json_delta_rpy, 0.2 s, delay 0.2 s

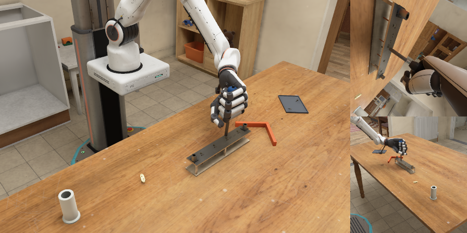R 711 -123 172, 5 -98 -17, 98 8 -18, 0, tips 49 91 146, 29 59 91, 8 55 93, -14 50 86, -31 49 81. Base. Camera 1228 -779 717, -60 58 -55, 69 73 1

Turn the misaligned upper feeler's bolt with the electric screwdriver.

{"arm": {"position": {"x": -8.3, "y": 2.3, "z": 0.5}, "rotation": {"roll": 0.5, "pitch": 0.1, "yaw": -6.3}}}
